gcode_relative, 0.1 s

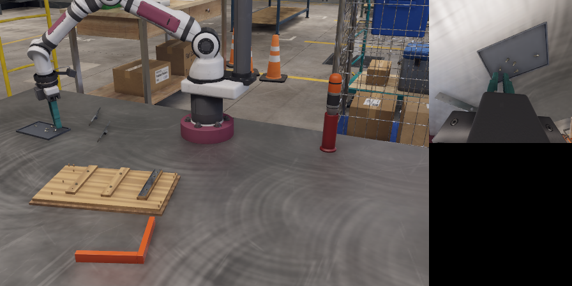R 185 -450 790, -12 -3 -99, -49 -87 9, 10. Camera 1176 582 1318, -82 -39 -41, -42 91 -1

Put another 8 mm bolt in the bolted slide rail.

G91 G1 X-0.2 Y-0.7 Z-1.0 A0.0 B0.0 C0.2 S10.5
